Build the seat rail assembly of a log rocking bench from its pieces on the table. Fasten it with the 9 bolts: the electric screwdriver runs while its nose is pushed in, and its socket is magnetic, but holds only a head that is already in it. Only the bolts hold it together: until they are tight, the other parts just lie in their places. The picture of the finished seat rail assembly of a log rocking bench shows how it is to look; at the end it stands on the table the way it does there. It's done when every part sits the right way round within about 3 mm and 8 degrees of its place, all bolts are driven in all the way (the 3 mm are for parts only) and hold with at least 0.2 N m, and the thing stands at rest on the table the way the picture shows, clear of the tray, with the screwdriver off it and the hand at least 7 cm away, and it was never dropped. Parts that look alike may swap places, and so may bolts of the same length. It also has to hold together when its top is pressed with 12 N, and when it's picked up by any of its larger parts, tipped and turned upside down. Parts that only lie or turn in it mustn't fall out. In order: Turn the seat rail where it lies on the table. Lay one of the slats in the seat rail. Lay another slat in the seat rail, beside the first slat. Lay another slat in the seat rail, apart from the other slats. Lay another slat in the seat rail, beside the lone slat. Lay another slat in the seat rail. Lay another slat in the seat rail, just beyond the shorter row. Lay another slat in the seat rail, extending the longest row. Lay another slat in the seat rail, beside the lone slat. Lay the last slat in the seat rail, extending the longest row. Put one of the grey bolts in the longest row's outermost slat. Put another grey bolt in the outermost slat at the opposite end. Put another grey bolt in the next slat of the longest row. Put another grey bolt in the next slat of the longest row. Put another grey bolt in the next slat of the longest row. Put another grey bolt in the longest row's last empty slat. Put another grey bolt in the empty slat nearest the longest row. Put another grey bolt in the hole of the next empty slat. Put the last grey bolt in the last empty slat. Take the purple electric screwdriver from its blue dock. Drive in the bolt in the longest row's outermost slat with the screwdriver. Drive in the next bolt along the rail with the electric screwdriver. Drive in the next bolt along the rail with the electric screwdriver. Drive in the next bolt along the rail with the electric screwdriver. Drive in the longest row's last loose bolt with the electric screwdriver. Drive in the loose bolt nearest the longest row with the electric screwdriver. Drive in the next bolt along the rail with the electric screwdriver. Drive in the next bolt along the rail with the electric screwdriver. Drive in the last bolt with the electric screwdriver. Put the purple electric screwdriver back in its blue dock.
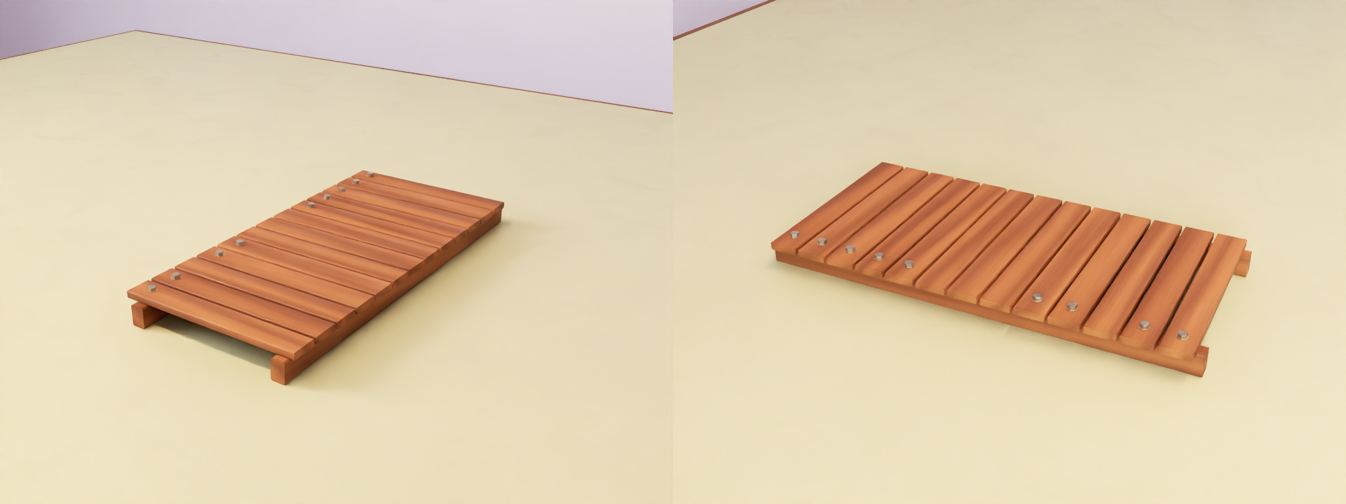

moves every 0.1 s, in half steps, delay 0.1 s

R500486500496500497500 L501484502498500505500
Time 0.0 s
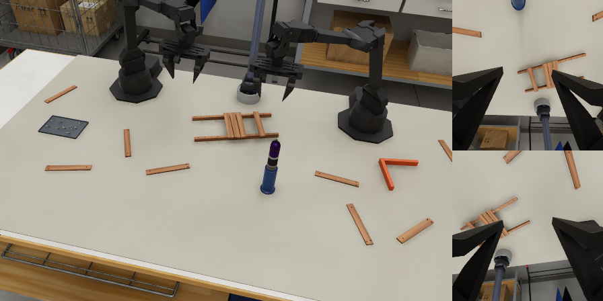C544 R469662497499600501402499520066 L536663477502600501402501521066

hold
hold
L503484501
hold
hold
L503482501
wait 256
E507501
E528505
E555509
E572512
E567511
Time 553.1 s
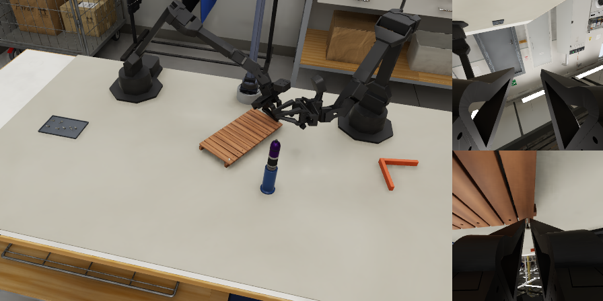C544 R554716518549579463563496577006 L539675475401499487513475404035

R513438493
R511436493
R509440493
R505444493497502490500
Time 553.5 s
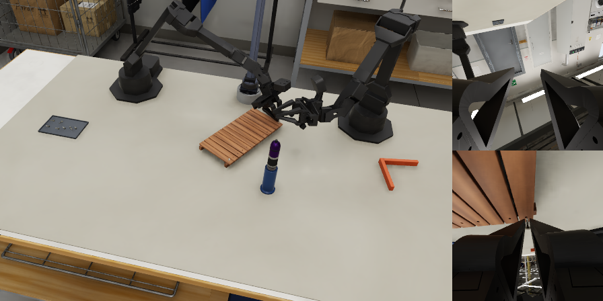C544 R554715518549579463563497577006 L539675475401499487513475404035

R501458494499502492500
R497480494500502496500
R497494494500500498500
R501494494
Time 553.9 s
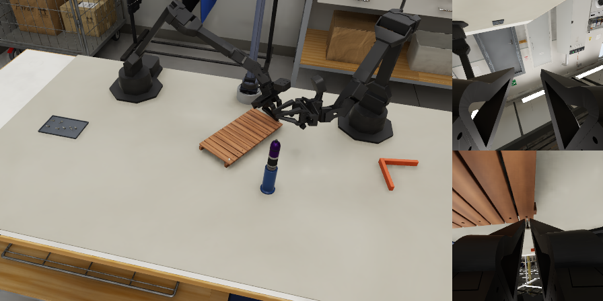C544 R553716518549579464564496577006 L539675475401499487513475404035

R504496496
R504498496
hold
hold
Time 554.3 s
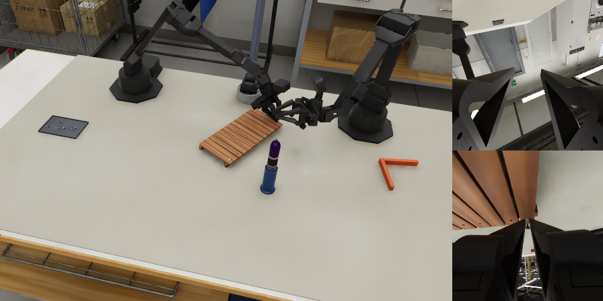C544 R554716518549579464563496577006 L539675475401499487513475404035

R502494496
hold
hold
hold
hold
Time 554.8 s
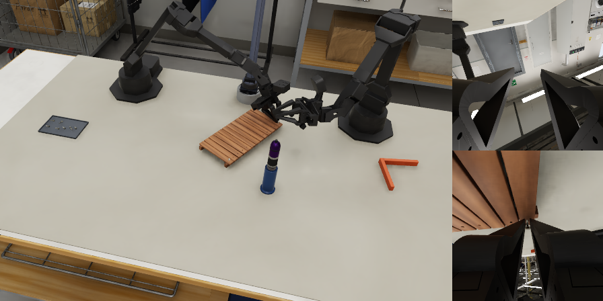C544 R554717518549579464563496577006 L539675475401499487513475404035

hold
hold
hold
hold
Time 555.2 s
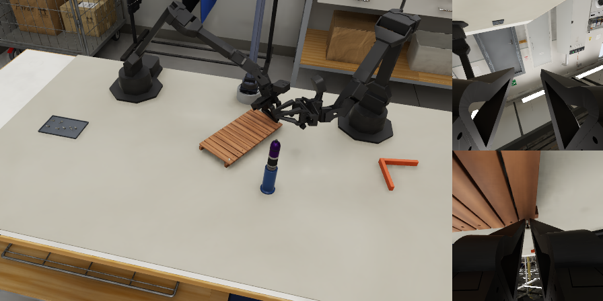C544 R553717518549579464563496577006 L539675475401499487513475404035

hold
hold
hold
hold
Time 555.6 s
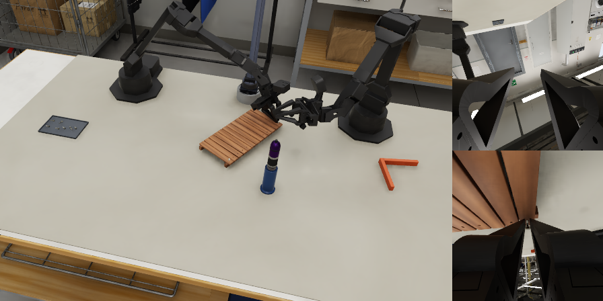C544 R553717518549579464563496577006 L539675475401499487513475404035

hold
hold
hold
hold
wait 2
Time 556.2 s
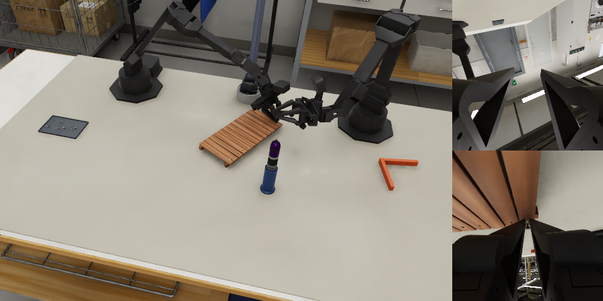C544 R553717518549579464563496577006 L539675475401499487513475404035

hold
hold
hold
hold
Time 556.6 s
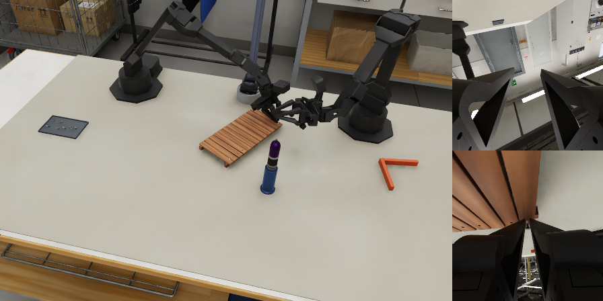C544 R553717518549579464563496577006 L539675475401499487513475404035

hold
hold
hold
hold
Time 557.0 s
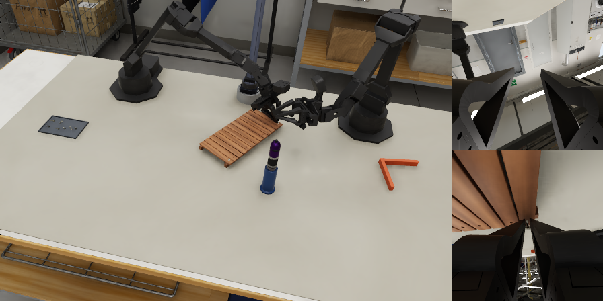C544 R553717518549579464563496577006 L539675475401499487513475404035

hold
hold
hold
hold
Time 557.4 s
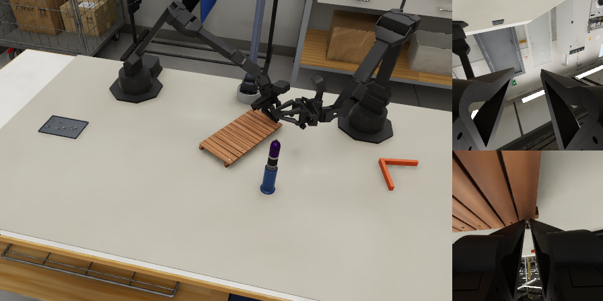C544 R553717518549579464563496577006 L539675475401499487513475404035

hold
hold
hold
hold
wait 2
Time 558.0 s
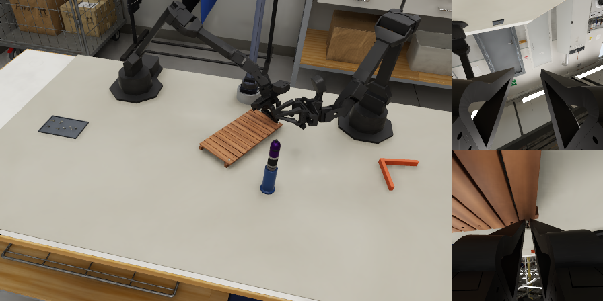C544 R553717518549579464563496577006 L539675475401499487513475404035

hold
hold
hold
hold
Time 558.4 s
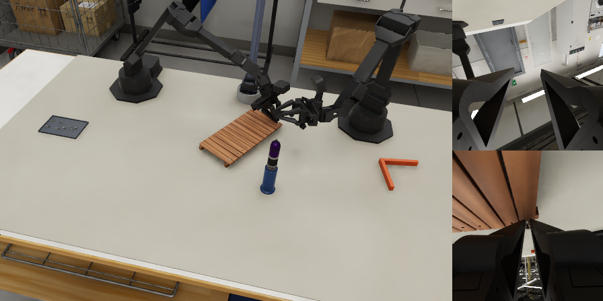C544 R553717518549579464563496577006 L539675475401499487513475404035

hold
hold
hold
hold
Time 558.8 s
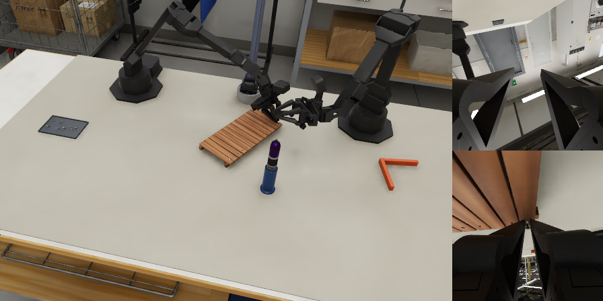C544 R553717518549579464563496577006 L539675475401499487513475404035

hold
hold
hold
hold
hold
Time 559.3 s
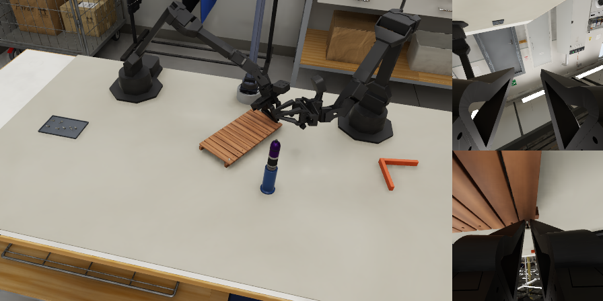C544 R553717518549579464563496577006 L539675475401499487513475404035

hold
hold
hold
hold
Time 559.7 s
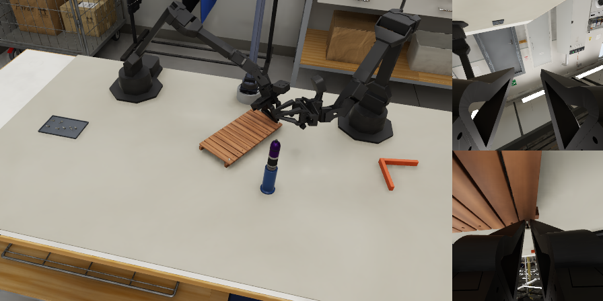C544 R553717518549579464563496577006 L539675475401499487513475404035

hold
hold
hold
hold
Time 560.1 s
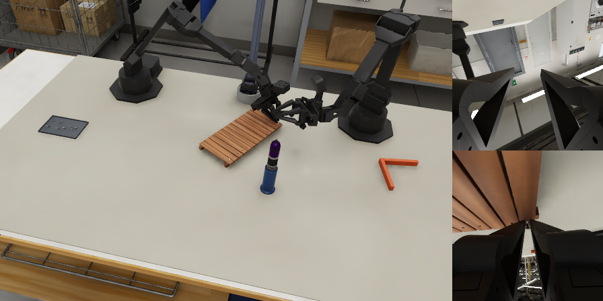C544 R553717518549579464563496577006 L539675475401499487513475404035

hold
hold
hold
hold
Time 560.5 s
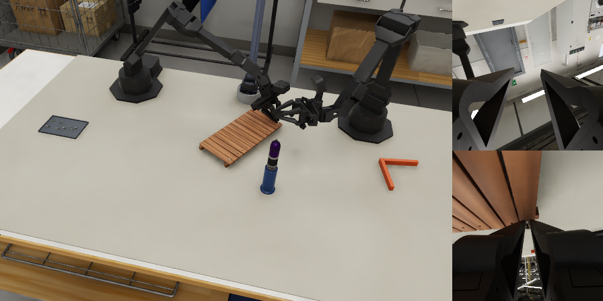C544 R553717518549579464563496577006 L539675475401499487513475404035

hold
hold
hold
hold
hold
